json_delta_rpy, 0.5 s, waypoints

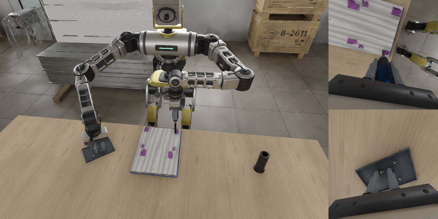R 516 -282 775, 0 0 -100, 49 -87 1, 23. L 355 80 907, 0 0 -100, -100 -4 0, 31. Base. Camera 1140 176 1590, -76 -15 -63, -17 99 -3

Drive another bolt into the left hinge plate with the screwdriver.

{"right": {"position": {"x": 1.8, "y": -1.7, "z": 13.1}, "rotation": {"roll": 0.0, "pitch": 0.1, "yaw": 14.2}, "grip": 0.15}, "left": {"position": {"x": 0.5, "y": -0.1, "z": -0.7}, "rotation": {"roll": 0.0, "pitch": -0.1, "yaw": 0.0}, "grip": 0.00}, "base": {"forward": -0.1, "left": 0.0, "turn_left": 0.0}}
